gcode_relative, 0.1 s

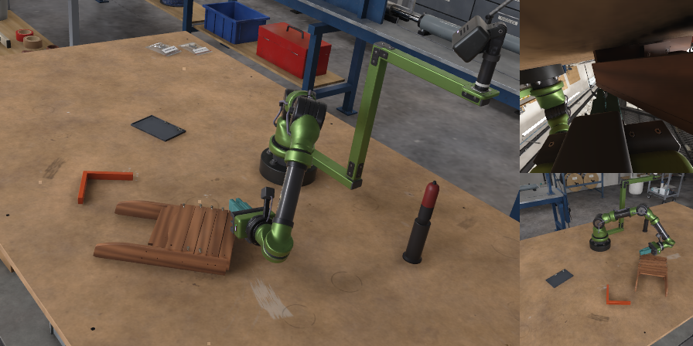R 317 154 837, -23 -96 -16, 97 -24 0, 6. Camera 1159 1131 1696, -59 -63 -51, -77 62 11

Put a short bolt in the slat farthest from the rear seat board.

G91 G1 X0.0 Y0.0 Z-1.0 A0.0 B0.0 C0.0 S21.1
